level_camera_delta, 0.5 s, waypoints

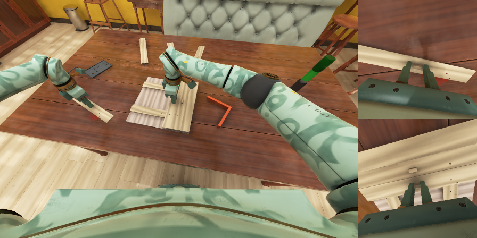R -23 466 384, 0 100 1, -22 1 -98, 17. L -461 484 370, 0 100 0, 85 0 -53, 31. Base. Head 0 60. Camera 501, 0 87 50, 100 0 0

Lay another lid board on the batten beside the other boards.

R500500501500500500517 L500495500500500500478 B500500500
